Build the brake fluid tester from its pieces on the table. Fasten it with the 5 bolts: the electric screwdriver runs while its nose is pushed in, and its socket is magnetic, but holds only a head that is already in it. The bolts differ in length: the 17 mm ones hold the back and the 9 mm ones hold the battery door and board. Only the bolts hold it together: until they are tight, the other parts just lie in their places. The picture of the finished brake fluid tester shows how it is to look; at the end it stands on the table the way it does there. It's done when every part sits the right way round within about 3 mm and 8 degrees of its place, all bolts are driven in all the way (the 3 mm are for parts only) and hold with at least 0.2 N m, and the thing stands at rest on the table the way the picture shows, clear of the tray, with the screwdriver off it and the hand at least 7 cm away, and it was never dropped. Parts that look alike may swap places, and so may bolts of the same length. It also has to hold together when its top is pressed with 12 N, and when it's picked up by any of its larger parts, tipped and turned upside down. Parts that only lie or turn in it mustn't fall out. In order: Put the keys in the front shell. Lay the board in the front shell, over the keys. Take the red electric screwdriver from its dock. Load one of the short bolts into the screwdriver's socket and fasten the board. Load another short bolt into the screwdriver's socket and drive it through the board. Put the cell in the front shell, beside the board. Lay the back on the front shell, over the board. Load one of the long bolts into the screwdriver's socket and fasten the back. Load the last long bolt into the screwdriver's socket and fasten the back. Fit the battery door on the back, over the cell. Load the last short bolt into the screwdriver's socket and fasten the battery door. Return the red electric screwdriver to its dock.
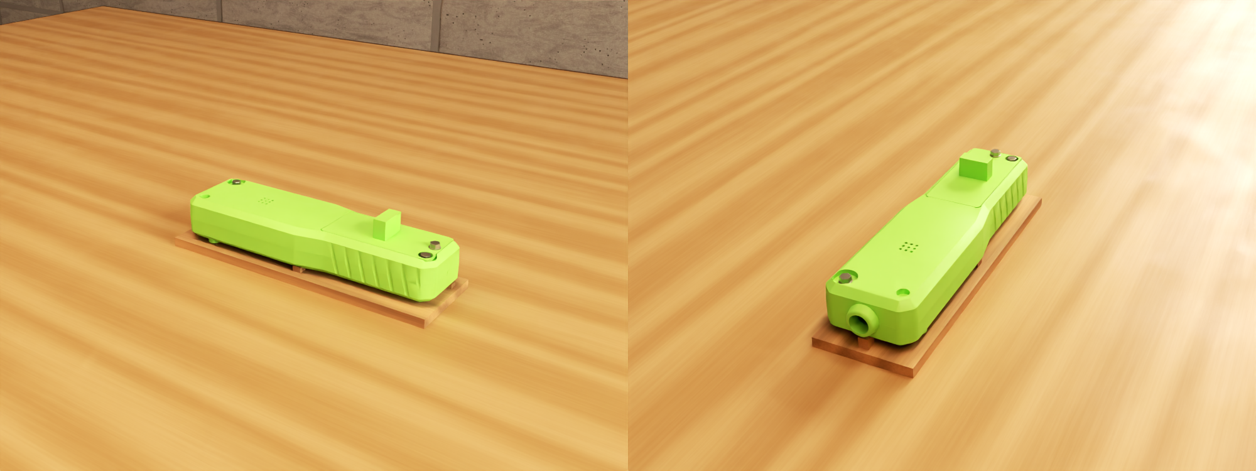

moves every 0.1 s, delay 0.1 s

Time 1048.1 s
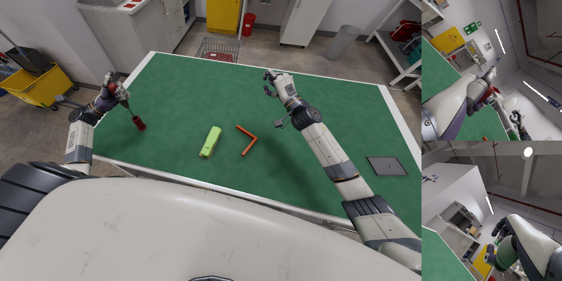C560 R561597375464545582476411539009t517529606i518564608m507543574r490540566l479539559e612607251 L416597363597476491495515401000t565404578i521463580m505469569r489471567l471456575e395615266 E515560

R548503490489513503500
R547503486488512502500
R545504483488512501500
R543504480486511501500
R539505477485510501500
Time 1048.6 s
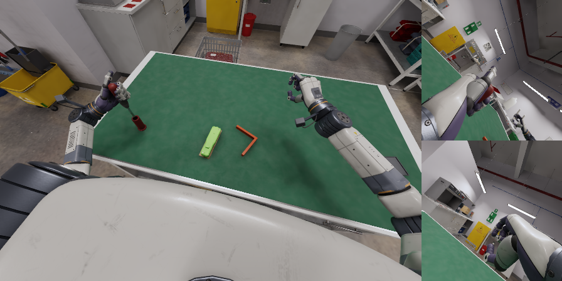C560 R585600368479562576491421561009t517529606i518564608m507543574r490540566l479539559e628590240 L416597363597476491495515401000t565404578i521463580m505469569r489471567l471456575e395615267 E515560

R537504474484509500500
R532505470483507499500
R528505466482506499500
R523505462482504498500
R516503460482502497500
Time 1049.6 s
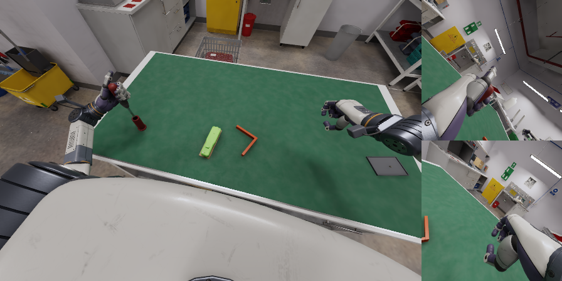C560 R604604327494596527493473596009t517529606i518564608m507543574r490540566l479539559e641552215 L416597363597476491495515401000t565404578i521463580m505469569r489471567l471456575e395615267 E515560

R494497459483493495500
R493498463484493495500
R494498470487494496500
R496498479490496498500
R498499489494498499500
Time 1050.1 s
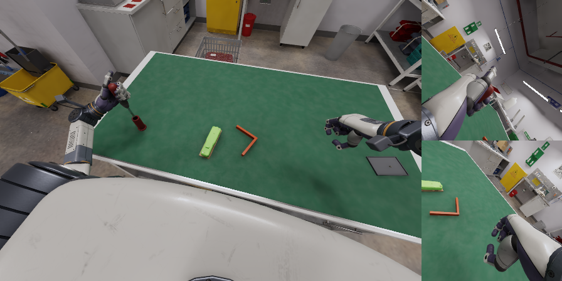C560 R602603309499600502482498598009t517529606i518564608m507543574r490540566l479539559e640550208 L416597363597476491495515401000t565404578i521463580m505469569r489471567l471456575e395615267 E515560

hold
hold
hold
hold
hold
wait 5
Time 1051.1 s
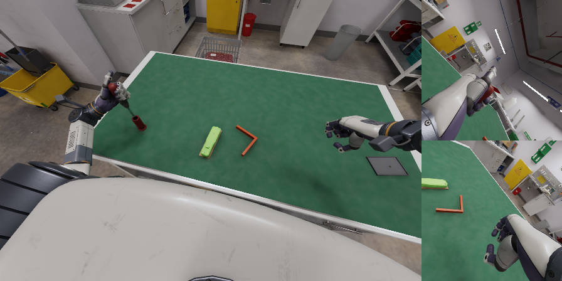C560 R601603308500600500482500598009t517529606i518564608m507543574r490540566l479539559e640550208 L416597363597476491495515401000t565404578i521463580m505469569r489471567l471456575e395615267 E515560

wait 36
L500501499
L500504499
L500508499
L501512500
L501516500
L500520500
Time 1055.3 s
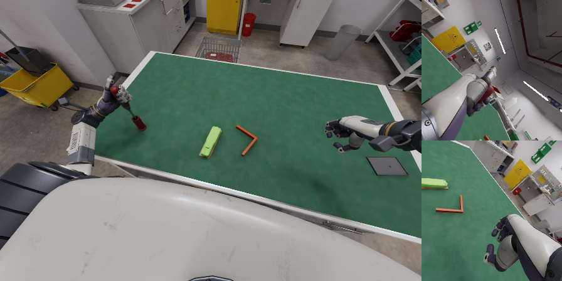C560 R601603308500600500482500598009t517529606i518564608m507543574r490540566l479539559e640550208 L416601363597476491495515401000t565404578i521463580m505469569r489471567l471456575e396615267 E515560

L499522500
L500523501
L501522500
L501521500
L501516500
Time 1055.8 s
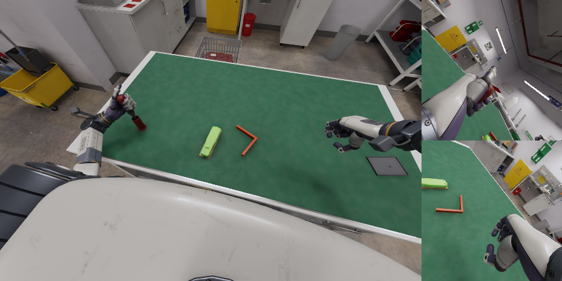C560 R601603308500600500482500598009t517529606i518564608m507543574r490540566l479539559e640550208 L416614363597476491495515401000t565404578i521463580m505469569r489471567l471456575e400617270 E515560

L501512500
L500509500
L500507500
L500505499
L500504499
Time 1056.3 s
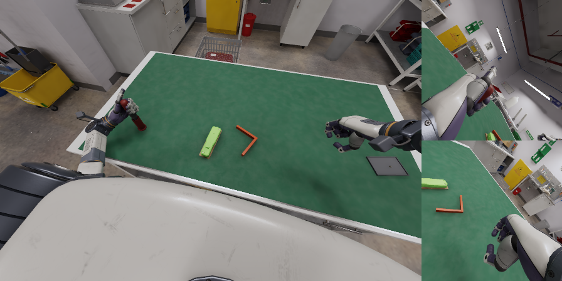C560 R601603308500600500482500598009t517529606i518564608m507543574r490540566l479539559e640550208 L416619363597476491495515401000t565404578i521463580m505469569r489471567l471456575e401618272 E515560

L500503499
L500502500
hold
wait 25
Li500501495m500499495r500499496
Li500497499m500497502r500497502l500499501
